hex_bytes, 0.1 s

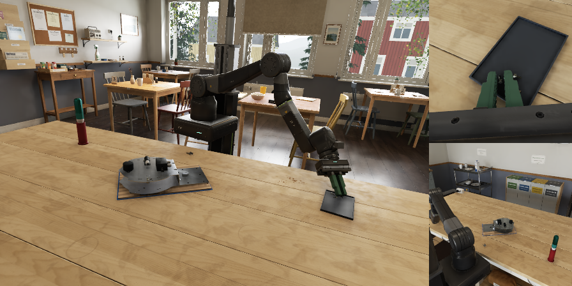R 470 448 799, 11 64 -76, -99 0 -14, 10. Base. Camera 1227, 2 34 94, 100 -5 0

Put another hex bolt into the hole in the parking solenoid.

800800800800800800EF4800800800
